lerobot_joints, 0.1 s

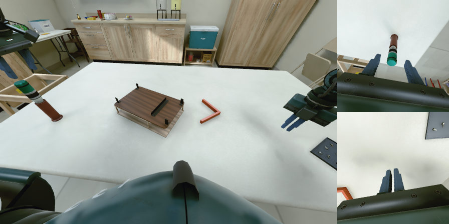R joints 85 76 -82 98 -91 93 70, 430 -430 88, 1 0 -100, -74 -67 -1, 7. L joints 125 68 -106 72 -101 110 -93, 447 573 262, 0 29 -96, -100 0 0, 62. Torso joints 270. Base. Head 6 45. Camera 110 9 441, 70 7 -71, 10 -99 0
{"right_j1.pos": 84.8, "right_j2.pos": 76.1, "right_j3.pos": -81.9, "right_j4.pos": 98.3, "right_j5.pos": -90.7, "right_j6.pos": 93.0, "right_j7.pos": 70.2, "right_grip.pos": 6, "left_j1.pos": 124.6, "left_j2.pos": 67.8, "left_j3.pos": -105.7, "left_j4.pos": 71.7, "left_j5.pos": -101.0, "left_j6.pos": 109.9, "left_j7.pos": -92.9, "left_grip.pos": 56, "t1.pos": 270.3, "forward.pos": 0.0, "left.pos": 0.0, "turn_left.pos": 0.0, "pan.pos": 6.0, "tilt.pos": 44.9}

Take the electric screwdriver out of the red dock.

{"right_j1.pos": 83.7, "right_j2.pos": 80.3, "right_j3.pos": -81.6, "right_j4.pos": 95.0, "right_j5.pos": -90.8, "right_j6.pos": 92.0, "right_j7.pos": 74.8, "right_grip.pos": 8, "left_j1.pos": 126.1, "left_j2.pos": 68.0, "left_j3.pos": -109.7, "left_j4.pos": 66.2, "left_j5.pos": -103.7, "left_j6.pos": 105.9, "left_j7.pos": -99.1, "left_grip.pos": 56, "t1.pos": 268.7, "forward.pos": 0.0, "left.pos": -0.1, "turn_left.pos": 0.0, "pan.pos": 6.2, "tilt.pos": 45.1}
